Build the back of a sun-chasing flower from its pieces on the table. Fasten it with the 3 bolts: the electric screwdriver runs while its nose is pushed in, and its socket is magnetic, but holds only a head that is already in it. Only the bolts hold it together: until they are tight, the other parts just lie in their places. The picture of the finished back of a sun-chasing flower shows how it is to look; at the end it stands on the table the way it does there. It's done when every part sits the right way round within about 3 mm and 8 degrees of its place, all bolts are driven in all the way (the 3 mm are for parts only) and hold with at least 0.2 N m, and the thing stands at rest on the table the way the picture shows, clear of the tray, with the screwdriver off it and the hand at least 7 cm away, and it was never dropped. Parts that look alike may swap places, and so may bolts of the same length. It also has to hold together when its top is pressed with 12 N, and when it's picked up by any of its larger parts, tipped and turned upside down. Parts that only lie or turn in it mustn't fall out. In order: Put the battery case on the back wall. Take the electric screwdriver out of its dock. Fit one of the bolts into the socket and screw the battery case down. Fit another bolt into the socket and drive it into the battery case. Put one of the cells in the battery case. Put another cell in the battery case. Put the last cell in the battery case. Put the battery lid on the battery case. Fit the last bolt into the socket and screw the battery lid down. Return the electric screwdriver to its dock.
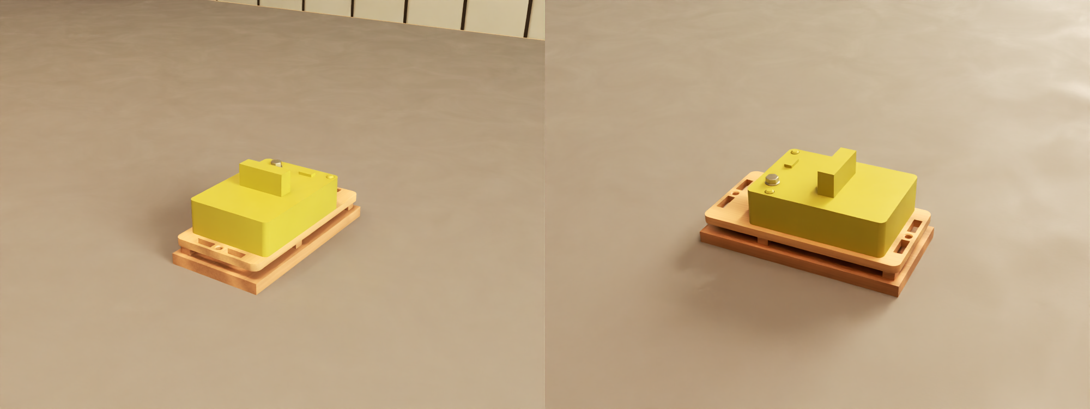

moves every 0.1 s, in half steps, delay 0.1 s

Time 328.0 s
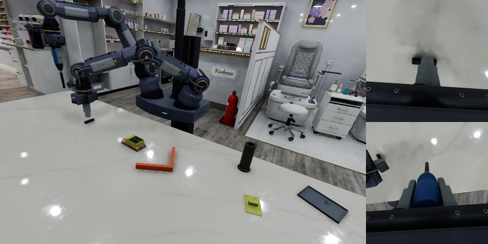C525 R339539486500600500417500556037e396479540 L380600459499600500544500590000e455516470

hold
hold
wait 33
L506504494
L508512487
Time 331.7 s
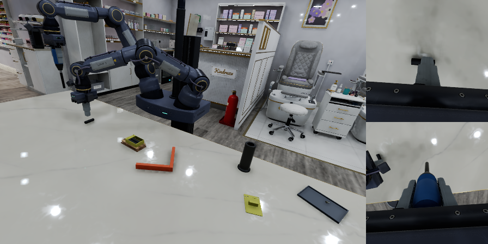C525 R339539485500600500417500556037e396479540 L380599460499600500544500590000e454516471

L510516486
L507518491
L504514499
L502512499
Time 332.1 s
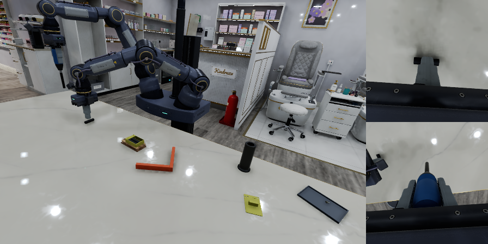C525 R339539485500600500417500556037e396479540 L381602457499600500544500590000e455517469

L508504497
L513502495
L516502492
L518502491
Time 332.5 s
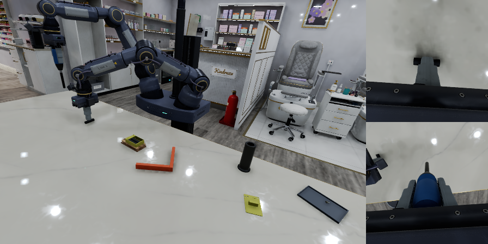C525 R339539486500600500417500556037e396479540 L382603457499600500544500590000e455516469

L520502491
L520502491
L518502491
L516502492
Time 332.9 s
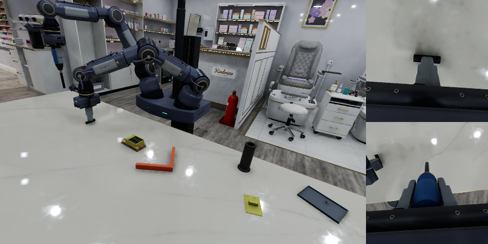C525 R339539486500600500417500556037e396479539 L385603455499600500544500590000e457514467

L511502496
L508502497
L504500499
L504496499
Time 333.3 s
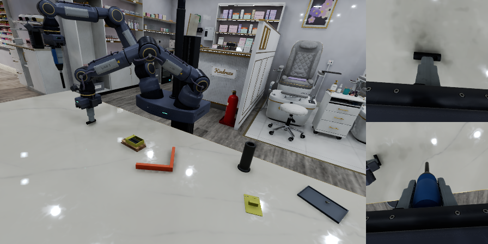C525 R339539485500600500417500556037e396479539 L387603454499600500545500590000e459513466

L504490499
L501486502
L493484511
L487484517
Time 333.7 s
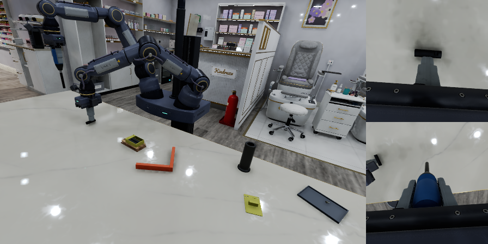C525 R339539485500600500417500556037e396479540 L387602454499600500544500590000e459512466

L482486521
L482488521
L490492514
hold
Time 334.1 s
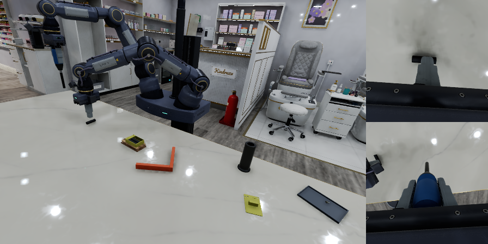C525 R339539486500600500417500556037e396479540 L384600458499600500544500590000e457513469

hold
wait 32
L506500498
L513504489
L521510480
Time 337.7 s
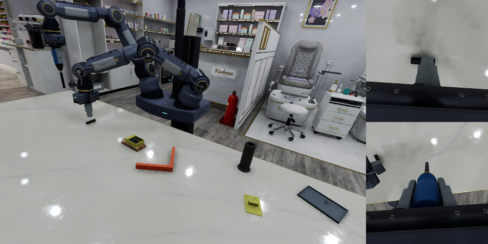C525 R339539486500600500417500556037e396479540 L383600458499600500544500590000e457513469

L519514481
L514516486
L507514495
L503510501
